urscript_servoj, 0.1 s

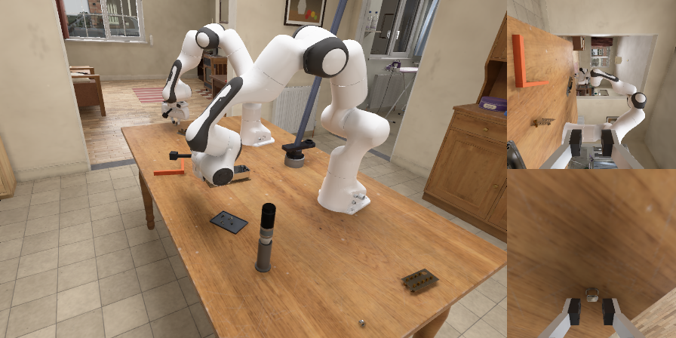R joints -32 32 -17 129 24 23 -104, 386 -776 26, 0 0 -100, 56 -83 0, 24. L joints -8 28 24 126 97 74 -65, 547 37 199, 0 -100 -1, 0 -1 100, 21. Camera 879 1028 630, -47 -76 -45, -87 50 6
servoj([-0.5538, 0.5566, -0.3015, 2.2471, 0.4259, 0.3934, -1.8082]) # right
rq_move(180) # right
servoj([-0.1427, 0.4956, 0.4200, 2.2015, 1.6868, 1.2923, -1.1266]) # left
rq_move(187) # left

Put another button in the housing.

servoj([-0.5678, 0.5783, -0.2854, 2.2367, 0.4361, 0.3775, -1.8183]) # right
